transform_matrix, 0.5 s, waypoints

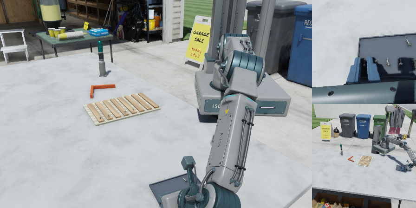R 585 -260 20, -64 -47 -61, -52 85 -11, 11. Base. Camera 1093 -254 556, -89 -5 -44, -6 100 0
matrix: -0.570 -0.517 -0.639 0.585 -0.247 0.849 -0.467 -0.260 0.784 -0.108 -0.611 0.020; gripper: 0.011
base: 0.000 0.000 0.000

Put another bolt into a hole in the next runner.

matrix: -0.569 -0.517 -0.640 0.585 -0.247 0.849 -0.466 -0.260 0.784 -0.107 -0.611 0.019; gripper: 0.000
